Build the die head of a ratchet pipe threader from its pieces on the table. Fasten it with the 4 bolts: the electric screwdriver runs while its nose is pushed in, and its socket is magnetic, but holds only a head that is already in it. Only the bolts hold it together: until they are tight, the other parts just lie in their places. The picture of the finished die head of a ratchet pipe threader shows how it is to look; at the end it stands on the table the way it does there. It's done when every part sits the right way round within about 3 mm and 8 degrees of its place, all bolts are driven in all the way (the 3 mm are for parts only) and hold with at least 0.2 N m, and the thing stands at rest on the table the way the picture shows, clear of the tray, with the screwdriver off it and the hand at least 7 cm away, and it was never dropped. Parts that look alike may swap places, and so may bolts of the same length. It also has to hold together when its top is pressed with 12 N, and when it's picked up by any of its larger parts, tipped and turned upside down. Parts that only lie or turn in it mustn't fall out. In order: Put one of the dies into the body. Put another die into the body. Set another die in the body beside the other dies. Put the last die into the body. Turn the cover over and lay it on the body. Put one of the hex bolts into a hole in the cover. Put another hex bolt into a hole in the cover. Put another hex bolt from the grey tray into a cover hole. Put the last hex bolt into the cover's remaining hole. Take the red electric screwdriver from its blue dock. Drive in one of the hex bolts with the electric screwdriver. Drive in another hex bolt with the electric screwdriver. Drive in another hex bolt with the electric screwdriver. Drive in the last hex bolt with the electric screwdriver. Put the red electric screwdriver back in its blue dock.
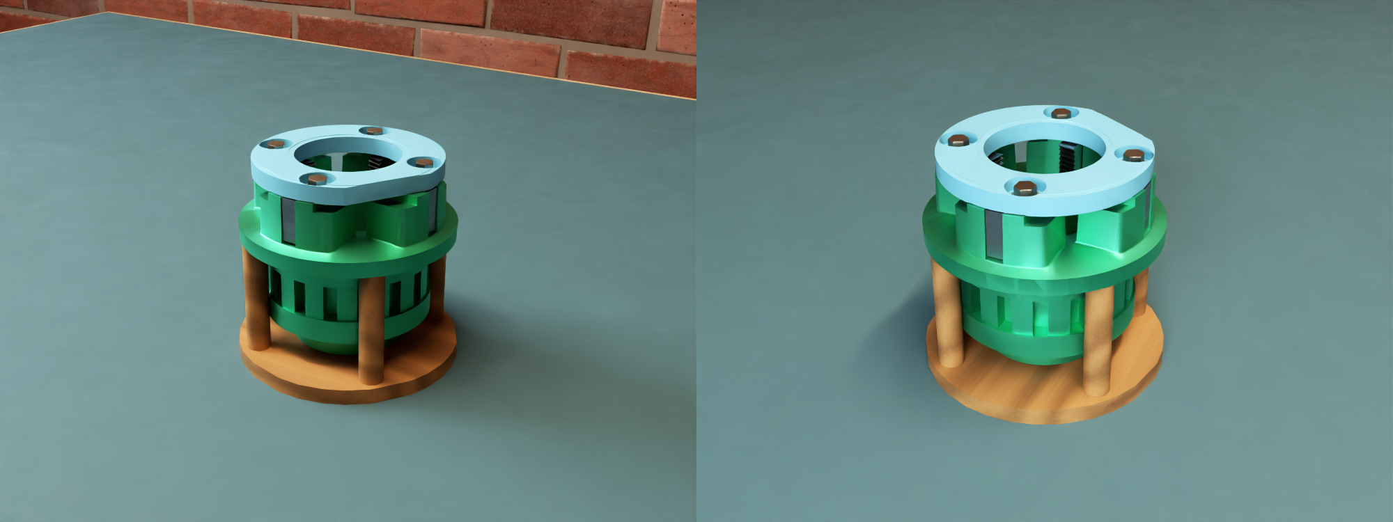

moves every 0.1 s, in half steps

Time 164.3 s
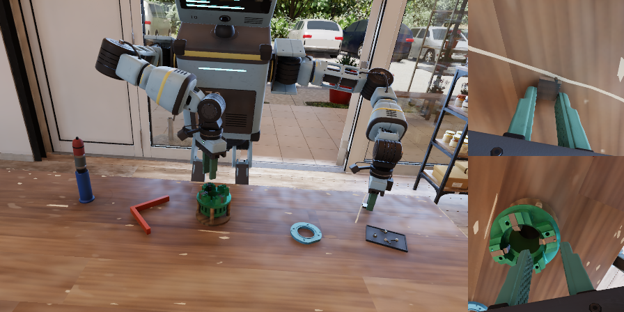C526 R488619459499600500450499587032e418538478 L628650471500600501541499591022e638558537

R506486500502544494500 L494458500500500502500
R510482500502558494500 L482450498502498506500
R514478502504566494504e500482502 L462448496504496512500
R516476502506570494500 L436454493506494518500e500494494
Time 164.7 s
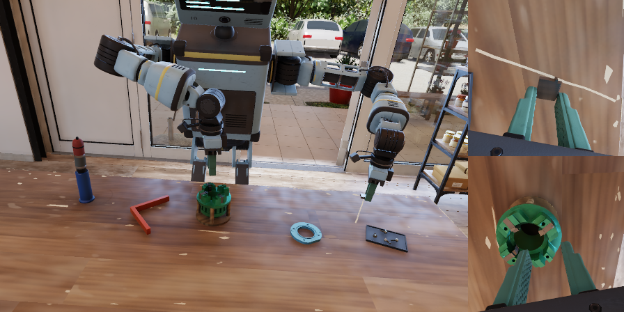C526 R490615459504600502492498600036e418536479 L622640470494600502539500592022e639556539

R514478502506572494500 L414458493508492524500
R514474498506570494500 L400458491510490528500
R510486502508570494500 L394470497512490530500
R512476500508570494500 L392462493510490532500
